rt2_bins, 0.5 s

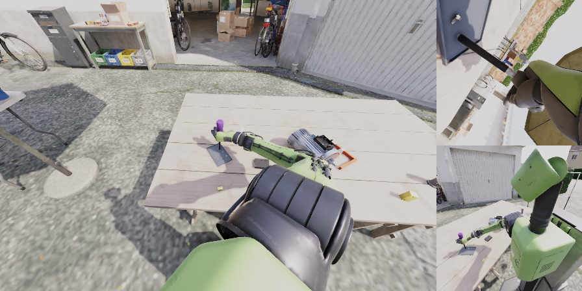R 515 -504 126, 90 -44 -6, 43 90 -8, 0, tips 10 58 120, 19 46 119, 5 46 75, -9 35 64. Base. Head -48 50. Camera 102 -58 695, 43 -48 -77, -74 -67 0

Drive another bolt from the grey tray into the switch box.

0 143 142 128 128 128 113 255 128 128 128 128 128 128 128 128 128 128 128 128 128 128 128 128 128
